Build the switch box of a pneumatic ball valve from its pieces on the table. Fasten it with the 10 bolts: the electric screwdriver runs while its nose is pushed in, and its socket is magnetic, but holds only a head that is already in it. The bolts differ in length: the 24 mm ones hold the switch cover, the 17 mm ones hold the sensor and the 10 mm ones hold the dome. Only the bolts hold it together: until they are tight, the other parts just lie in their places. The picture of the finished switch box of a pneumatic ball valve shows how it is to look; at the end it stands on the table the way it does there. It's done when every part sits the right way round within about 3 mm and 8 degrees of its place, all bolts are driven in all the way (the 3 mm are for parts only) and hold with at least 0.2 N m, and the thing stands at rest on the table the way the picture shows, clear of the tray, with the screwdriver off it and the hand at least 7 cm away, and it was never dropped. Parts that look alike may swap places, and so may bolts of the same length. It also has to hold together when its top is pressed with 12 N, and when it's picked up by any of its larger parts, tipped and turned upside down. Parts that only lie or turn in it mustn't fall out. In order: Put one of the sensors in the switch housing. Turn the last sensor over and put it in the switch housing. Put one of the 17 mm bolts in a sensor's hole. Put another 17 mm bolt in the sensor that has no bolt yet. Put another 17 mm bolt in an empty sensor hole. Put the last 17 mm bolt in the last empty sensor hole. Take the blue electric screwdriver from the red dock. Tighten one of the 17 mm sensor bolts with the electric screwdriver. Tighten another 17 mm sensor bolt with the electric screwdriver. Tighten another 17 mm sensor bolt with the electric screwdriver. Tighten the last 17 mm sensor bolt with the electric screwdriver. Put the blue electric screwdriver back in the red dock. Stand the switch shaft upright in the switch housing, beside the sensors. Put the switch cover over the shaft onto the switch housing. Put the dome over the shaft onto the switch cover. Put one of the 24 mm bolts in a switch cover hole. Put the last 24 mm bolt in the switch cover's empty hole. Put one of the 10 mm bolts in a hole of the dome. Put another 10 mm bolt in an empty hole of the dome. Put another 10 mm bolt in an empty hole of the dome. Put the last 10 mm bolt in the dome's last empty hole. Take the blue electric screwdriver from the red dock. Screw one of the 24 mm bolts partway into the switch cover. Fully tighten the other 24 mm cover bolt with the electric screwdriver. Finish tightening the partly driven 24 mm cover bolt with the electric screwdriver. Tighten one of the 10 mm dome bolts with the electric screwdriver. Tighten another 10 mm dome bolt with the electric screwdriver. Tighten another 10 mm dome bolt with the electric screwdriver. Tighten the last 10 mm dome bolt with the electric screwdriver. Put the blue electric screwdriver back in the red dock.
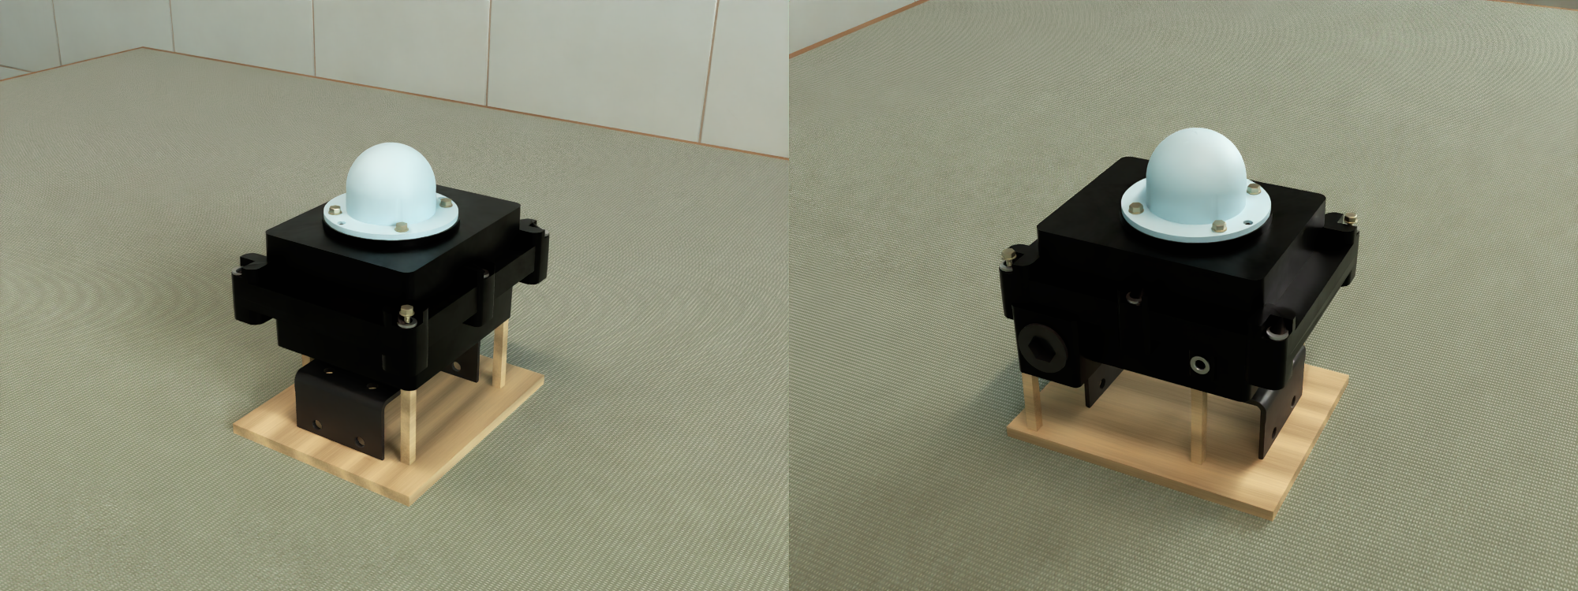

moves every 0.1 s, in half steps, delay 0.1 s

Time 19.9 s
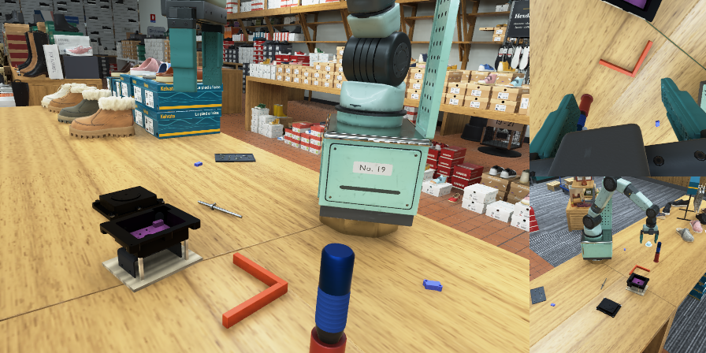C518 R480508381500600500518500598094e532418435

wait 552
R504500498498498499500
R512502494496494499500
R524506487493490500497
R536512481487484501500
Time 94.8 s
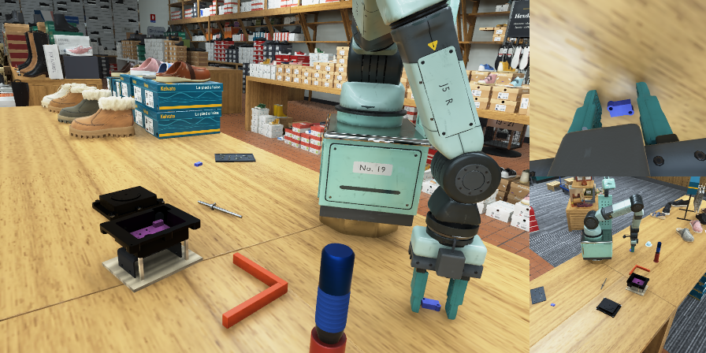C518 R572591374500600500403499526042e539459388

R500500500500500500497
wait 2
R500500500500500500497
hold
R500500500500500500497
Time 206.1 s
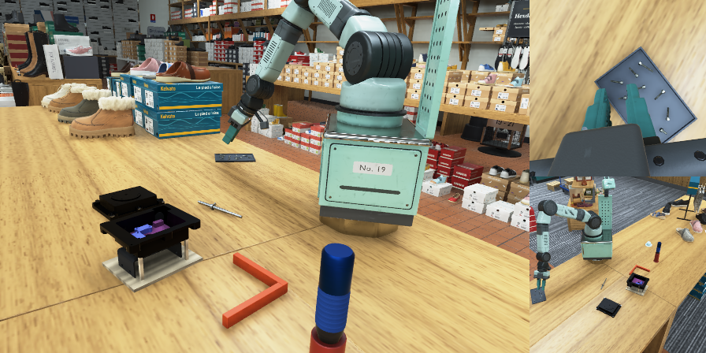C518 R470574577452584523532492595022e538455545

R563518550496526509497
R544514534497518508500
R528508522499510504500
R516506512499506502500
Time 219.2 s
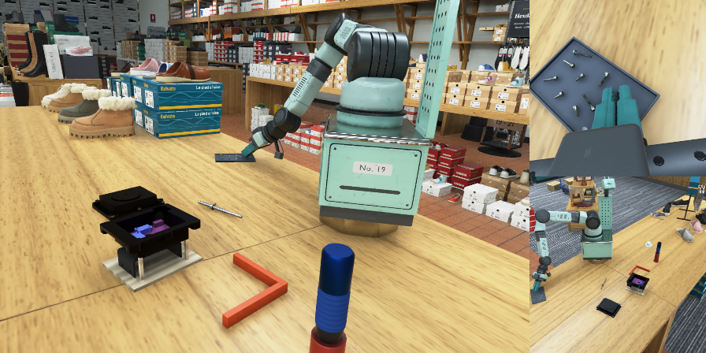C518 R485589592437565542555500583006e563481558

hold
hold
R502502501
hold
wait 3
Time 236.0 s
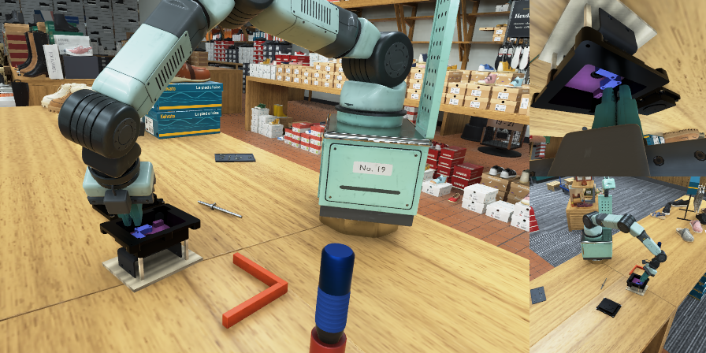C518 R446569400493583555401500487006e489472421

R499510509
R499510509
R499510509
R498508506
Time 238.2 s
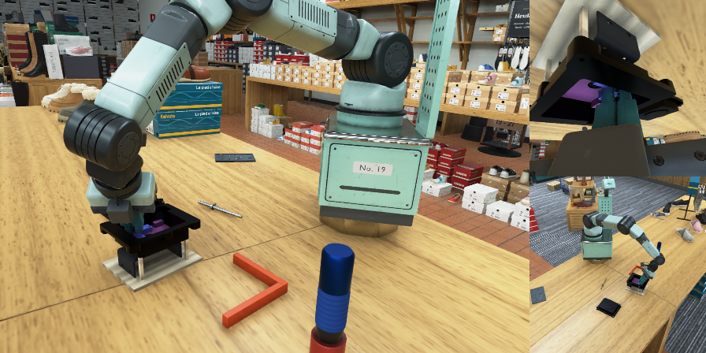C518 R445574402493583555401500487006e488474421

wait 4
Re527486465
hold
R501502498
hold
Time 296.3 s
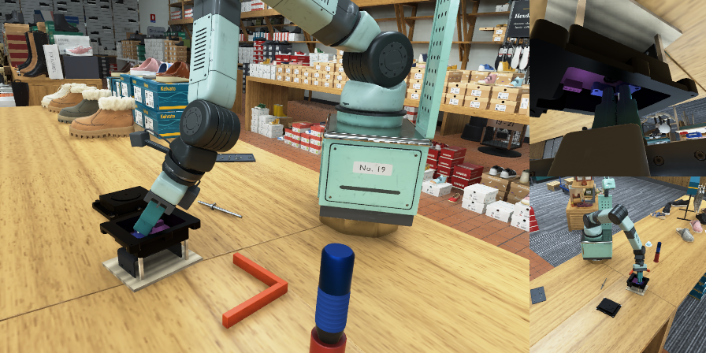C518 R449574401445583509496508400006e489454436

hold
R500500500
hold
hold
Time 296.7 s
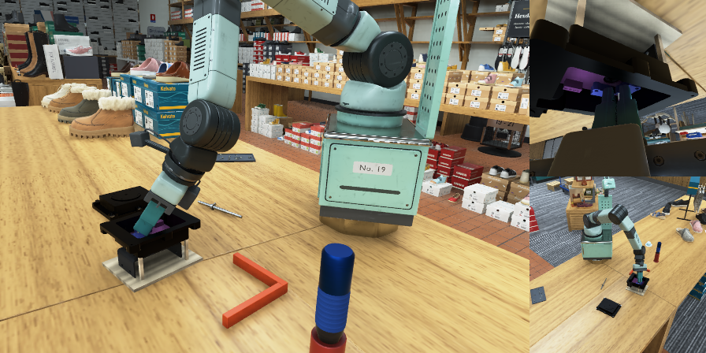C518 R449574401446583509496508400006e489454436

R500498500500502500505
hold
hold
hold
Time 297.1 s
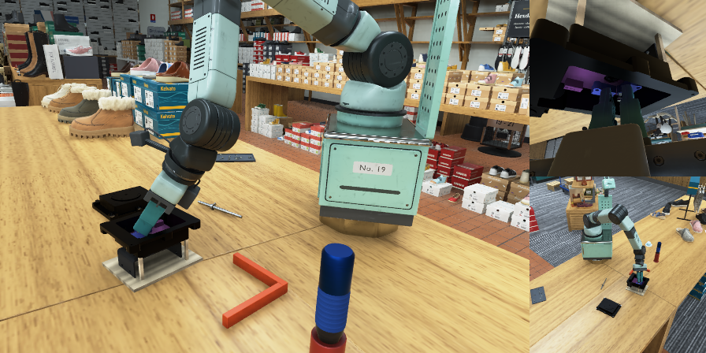C518 R449573401446583510495509400011e489454436

hold
R500498500
R503494500
R506486499
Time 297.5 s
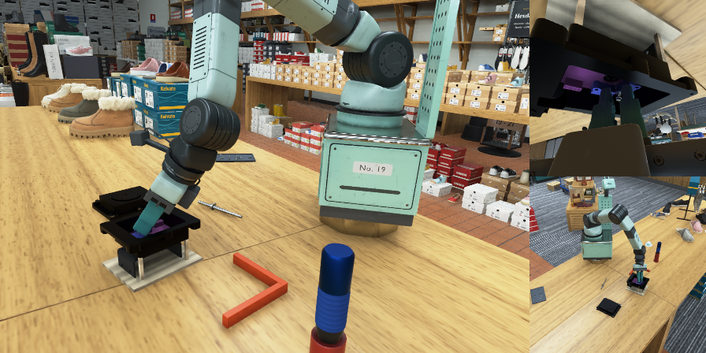C518 R449573401446583509496508400011e489454436

R507478500500498500500
R505470506503496500500
R502466511504494501500
R490466517507488505500
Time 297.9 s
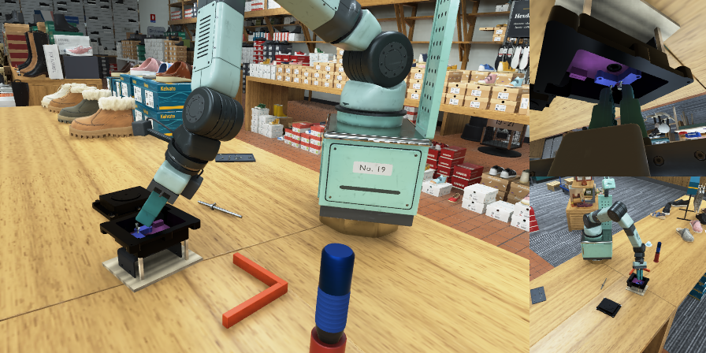C518 R450568401445583509498510400011e491450437

R480472528511482505500
R471478541516478509500
R465486549517474510500
R462492549519472511500
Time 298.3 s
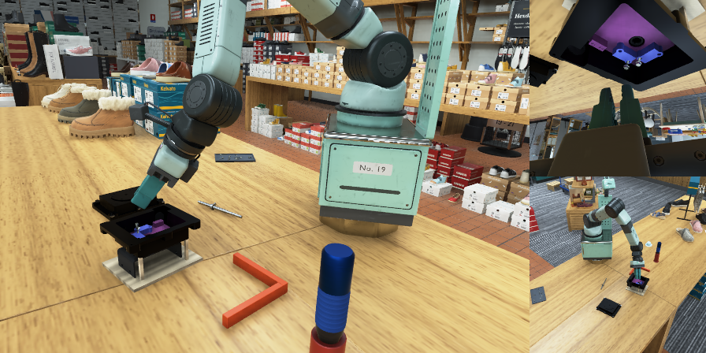C518 R445562408440579509511519402011e494445441

R463494552519470511500
R463494555519470511500
R465494559520472509500
R467494560520472509500
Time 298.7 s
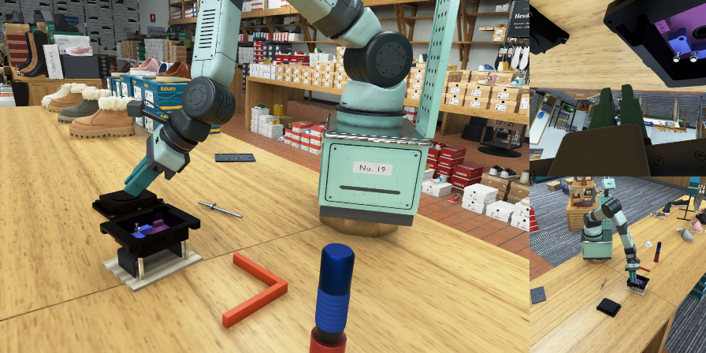C518 R437561419432573505529533410011e493444446

R467494560520472509500
R469498564522472511500
R471498565521472512500
R471498568522472511500
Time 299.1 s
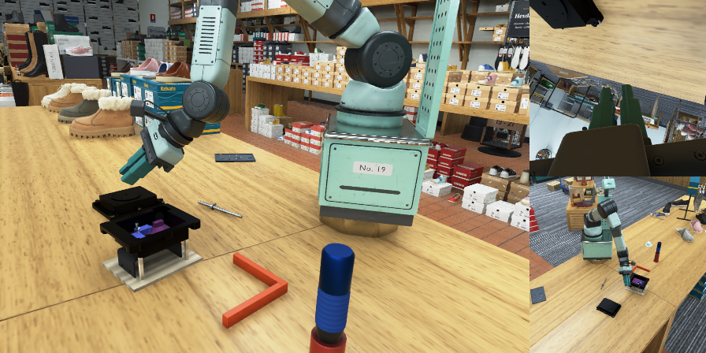C518 R431560432426568502543549425011e491444453

R475498566520474509500
R477498570522474511500
R478500573522472511500
R481500572522472511500
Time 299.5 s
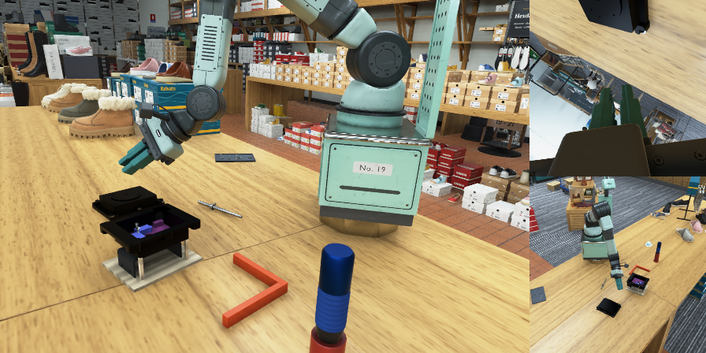C518 R426560445422562498551562440011e489445463

R482500573524474512500
R485500573524474512500
R488500572524474512500e498510545
R489500573524476512500
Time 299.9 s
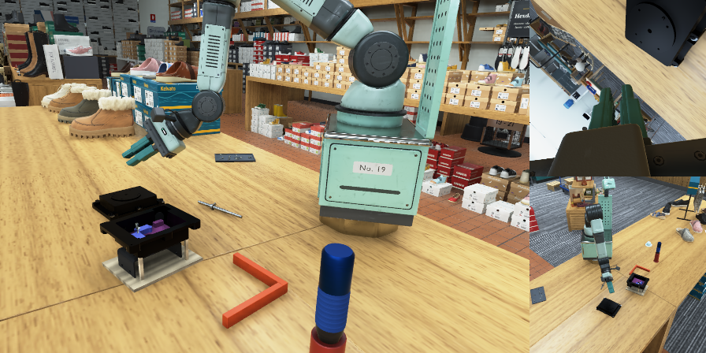C518 R422560462418556491555576466011e487447475

R492502573524476512500
R494502574525476510500
R495502570525474510504
R498504572524474512500e500518542
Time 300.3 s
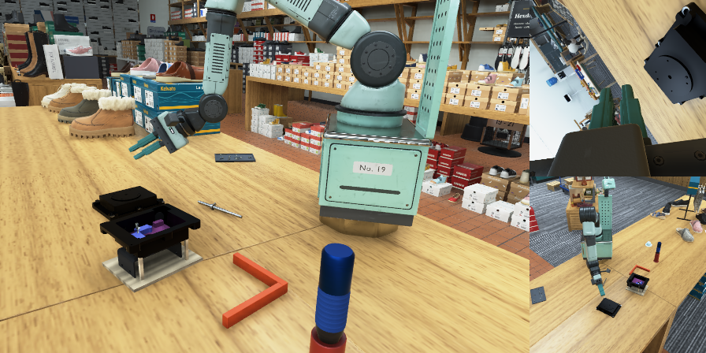C518 R420560478415551485553584491011e487450484

R502506570524476512500
R504506567525476510497
R506506568525476510500
R507506566525476510500
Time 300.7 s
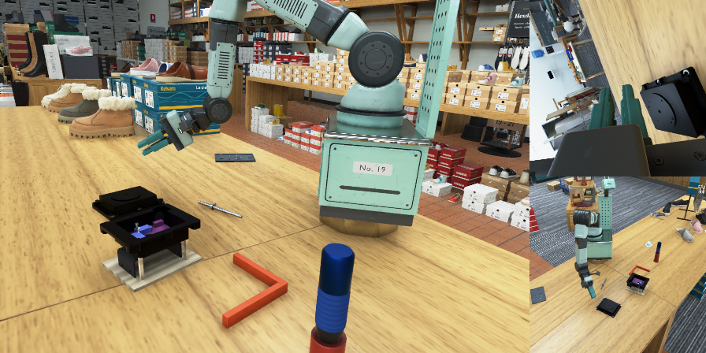C518 R420561491415548479546588512012e487454493

R508506565525476510500
R511504564526476509500e502520528
R512504563526476509500
R513506558526476509500
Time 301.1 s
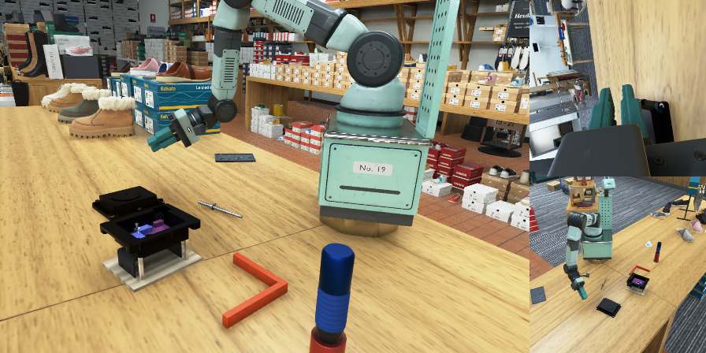C518 R422563507416546471534586539012e488458501

R514506559526478509500
R517508556526476509500
R520508558527476507500
R519508556525476506500
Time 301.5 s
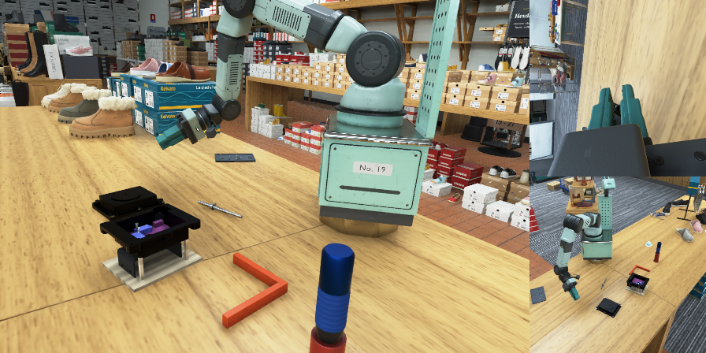C518 R425564519419547465519578560012e489462507

R519508553525476506500
R519508553527476504500e500522517
R523510553527476504500
R523510551527474504500
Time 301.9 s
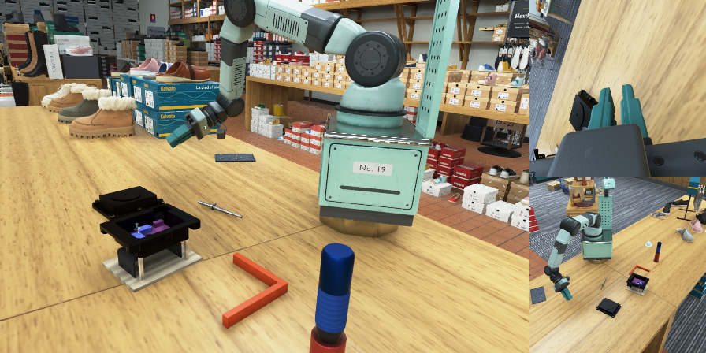C518 R429566531424551461504565576012e490467512

R526512550526474501500
R524510549526474501500
R524510549526474501500
R526512546525476503500
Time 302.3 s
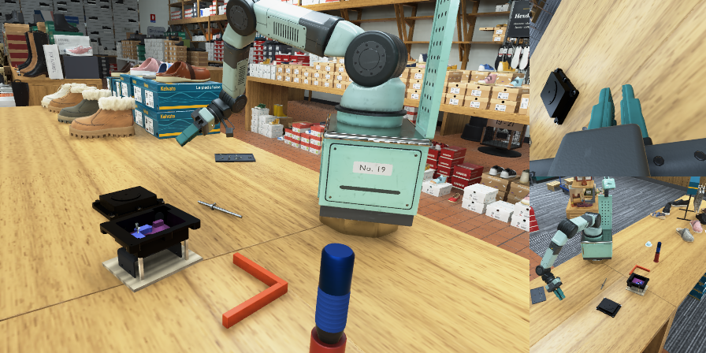C518 R434568540430557457489551585012e491471516

R530512548526474501500
R531514549526474499500
R530512548526474499500
R532514548524474497500
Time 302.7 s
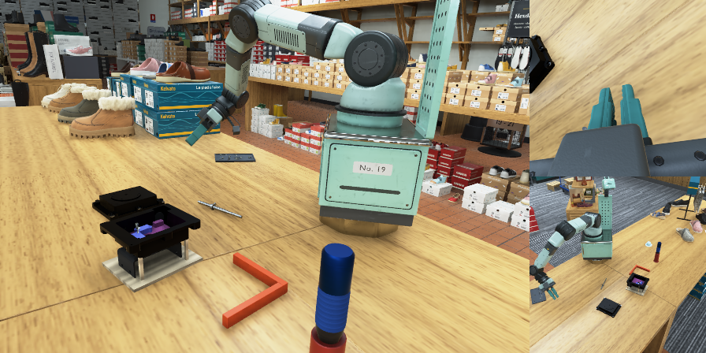C518 R440570550438564456472535589012e492475520

R532514545524474497500
R534514546524474497500
R535514547523474495500
R537514548523472495500
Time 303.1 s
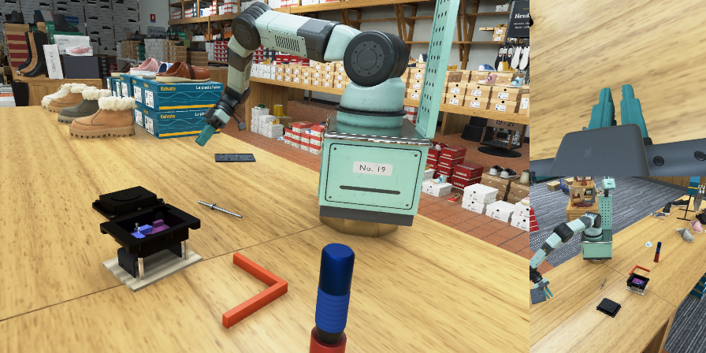C518 R448574562449574457453518586012e494480524

R536514545522472493500
R538514544523474492500
R541514546523474492504
R542516545521472491500
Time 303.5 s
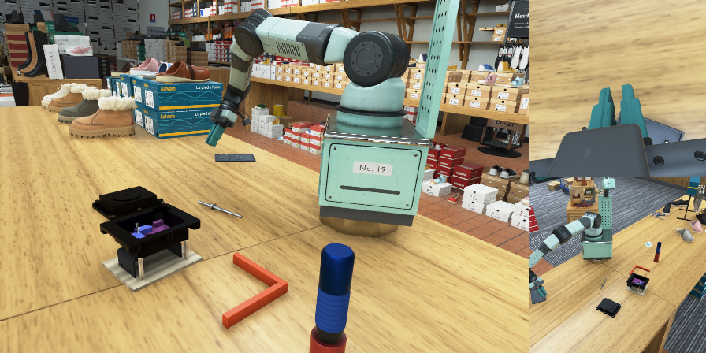C518 R456577572461583461437507577012e495484527

R542518545520472489500
R537516538519476491497
R531514532515480493500
R523510523511486495500
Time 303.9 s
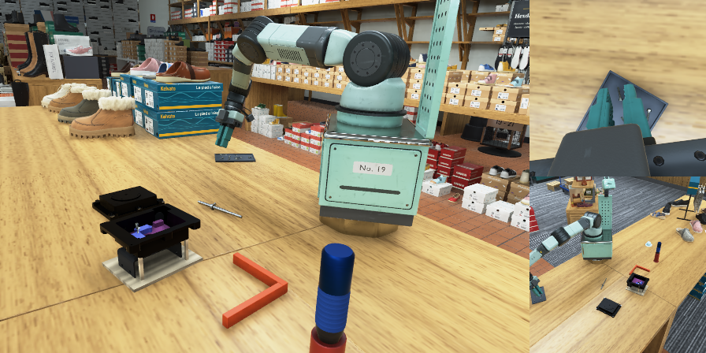C518 R463580580473590466425502566016e497488530

R514508515508492496500
R507504507504496498500
hold
hold
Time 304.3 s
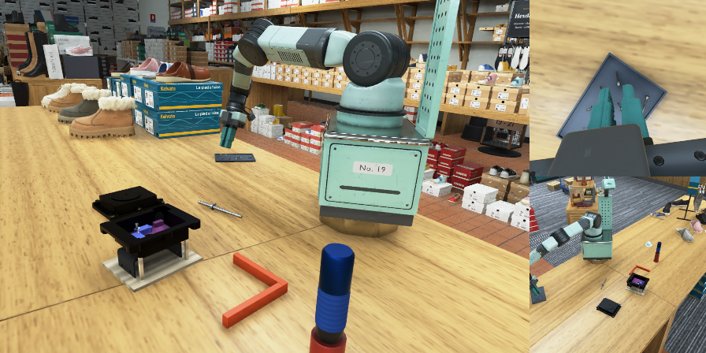C518 R467581583478593469420501560013e497490531

hold
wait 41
R498504499496500502500
R497508498494500505500
R498512496489500509500
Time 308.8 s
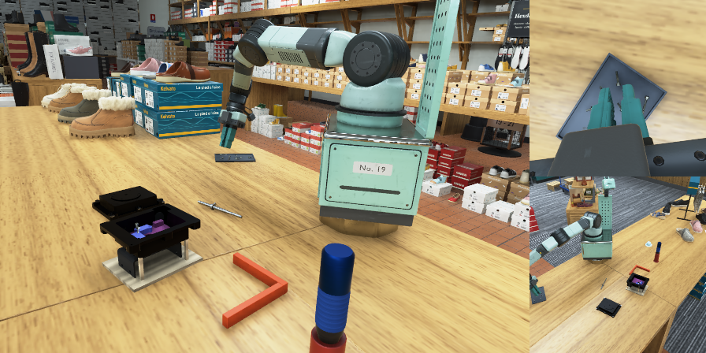C518 R467581583478592469420500560013e498490531

R497514493484500513500
R496514492478502517500
R493512493474502519500
R495512494473500520500
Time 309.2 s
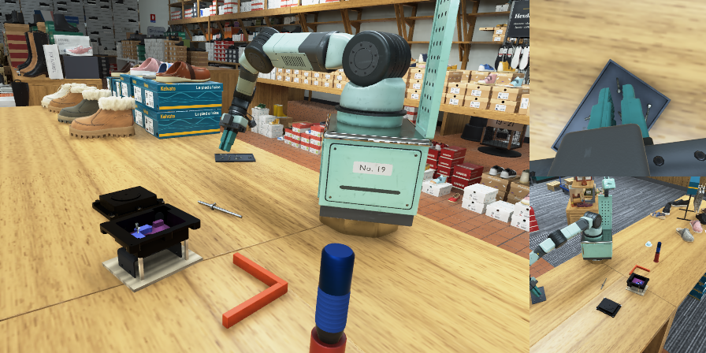C518 R466584582469586458420500560013e503496537

R496510492476500520500
R496508492481502516500
R495508494485502511500
R496510495490500507500
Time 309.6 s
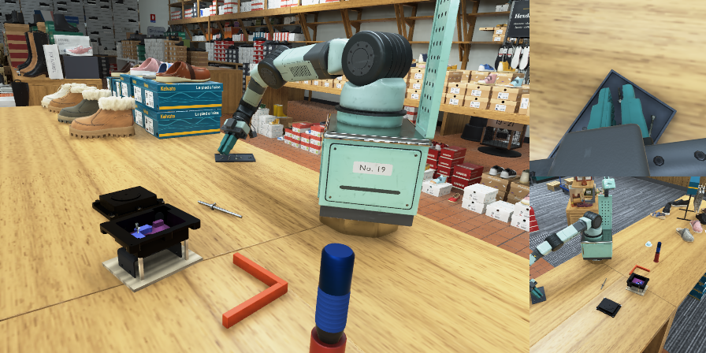C518 R465586580459573445420500560013e513508543

R498510496494500505500
R497506498
R500506500
hold
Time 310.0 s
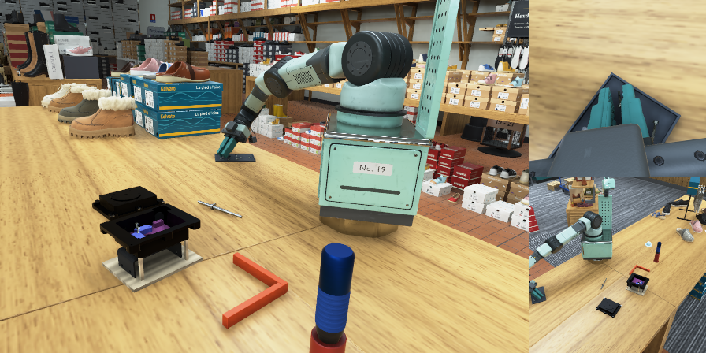C518 R464588579456568441420501561013e517514545

hold
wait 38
R500502500
R498504499
R498504499
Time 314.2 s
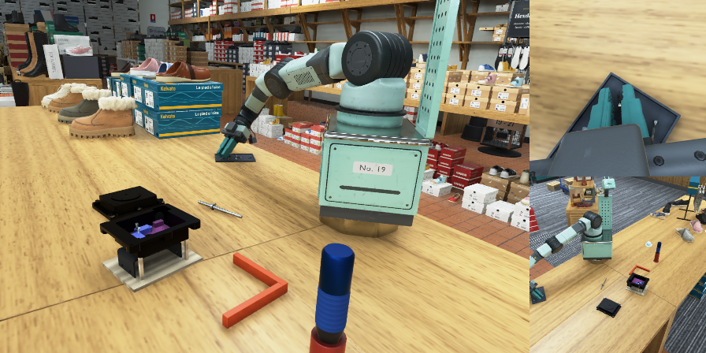C518 R464589579456568441420500561013e517515545

R498504499
R498504499
hold
R501502498
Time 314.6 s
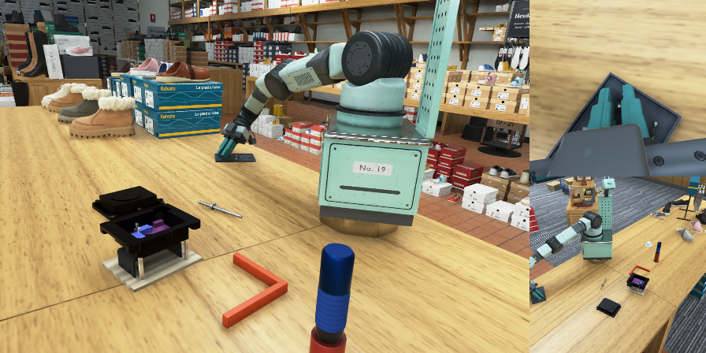C518 R464589579456568441420500561013e517516545

hold
hold
R500502500500500500497
hold
R500502500500500500497
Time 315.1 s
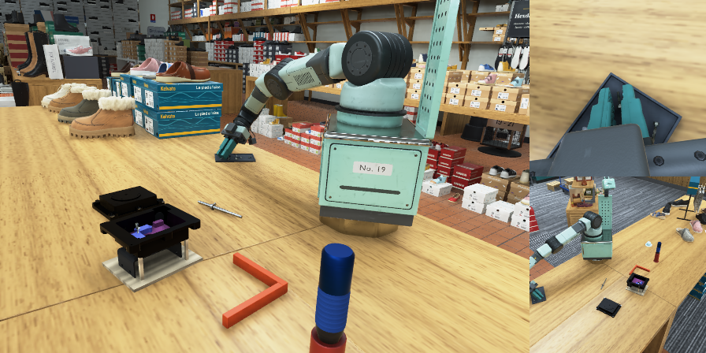C518 R464589579456568441420500561013e517515545

R500502500500500500497
hold
hold
hold
R501500498501500498497
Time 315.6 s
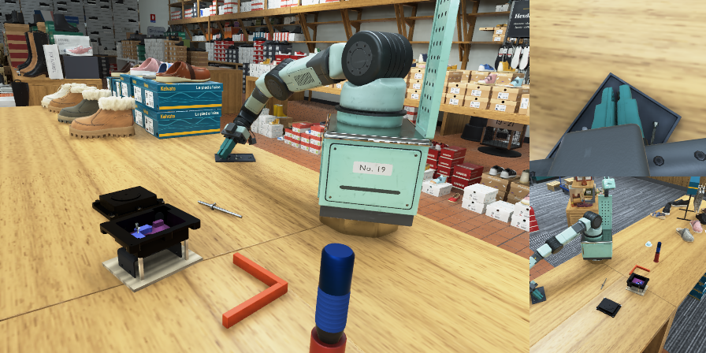C518 R464589579455568441420500561006e517516545

hold
R500500500
hold
Re498514496
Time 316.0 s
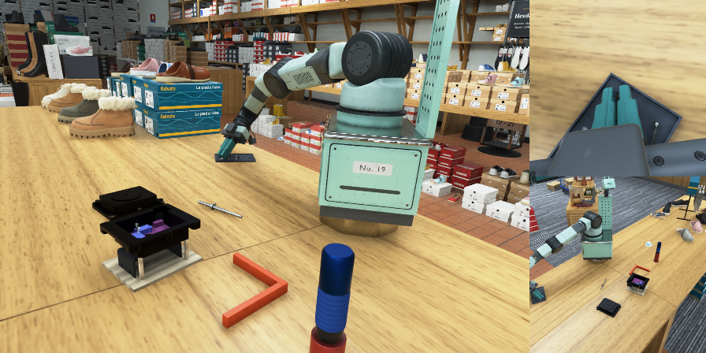C518 R464589579456568442420500561006e517515544

Re498512496
Re498512496
Re498512496
Re498512496
Re498512496
Re498512496
Re498512496
Re498512496
Re498512496
Re498512496
Re498512496
Re498512496
Re498512496
Re498512496
Re498512496
Re498512496
Re498512496
Re498512496
Re498512496
Re498512496
Re498512496
Re498512496
Re498512496
Re498512496
Re498512496
Re498512496
Re498512496
Re498512496
Re498512496
Re498512496
Re498512496
Re498512496
Re498512496
Re498512496
Re498512496
Re498512496
Re498512496
Re498512496
Re498512496
Re498512496
Re498512496
Re498512496
R500498500e496510495
R500494500
R500486497
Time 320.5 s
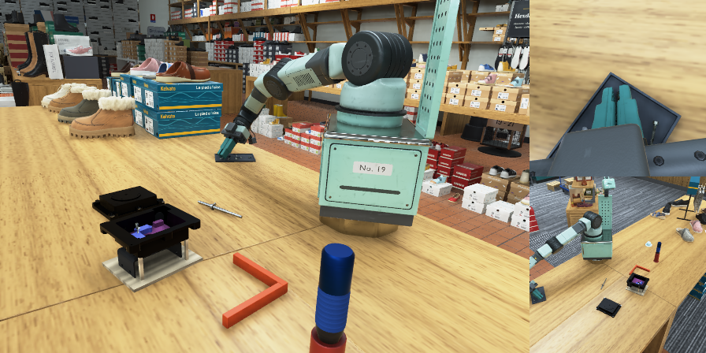C518 R464589579456568442420500561006e516515544

R500472500
R500462500
R500452500
R500454500
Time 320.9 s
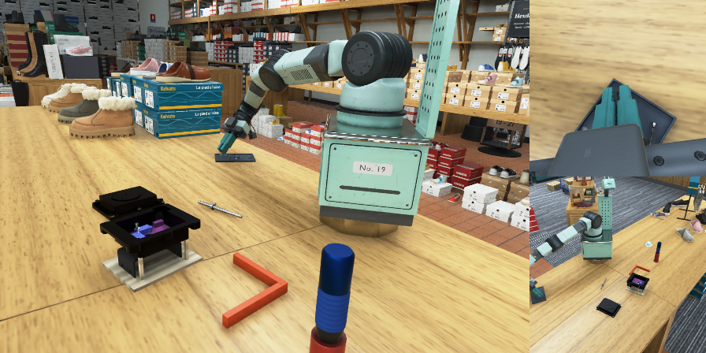C518 R464584579456568442421500561006e513509543

R500462500
R500478500
R500492500
R500498500
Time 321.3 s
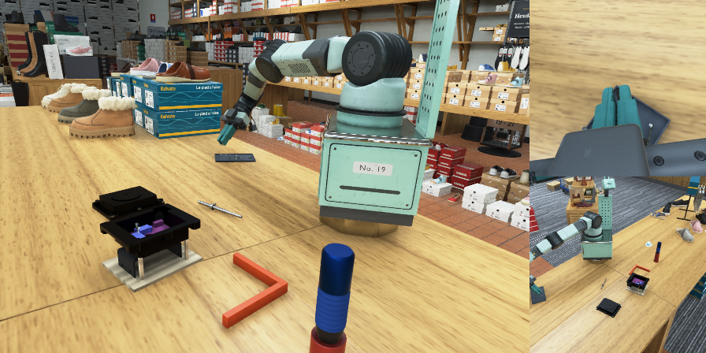C518 R464576579456568442420500561006e510502542

hold
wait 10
R498498499498500499500
R488496496498502499500
R473492493497506498500
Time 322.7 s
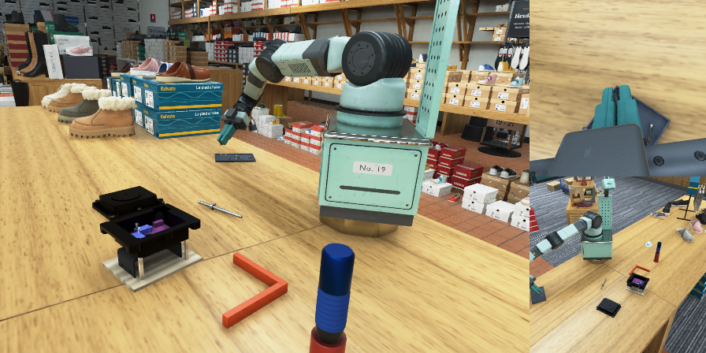C518 R464576579456568441420501561006e510502542

R458486487495508497500
R446482483491512496500
R433476480489516495500
R421470473486518492500
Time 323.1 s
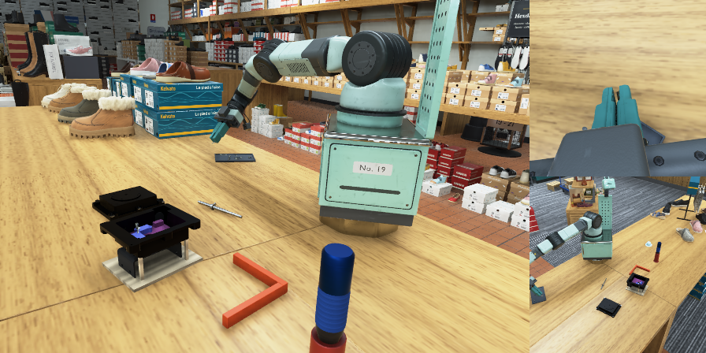C518 R456573577454567441424505565006e508502540

R410462468483522493500
R403458463481526492500e468496472
R392450458477532491500
R385444451470536491500
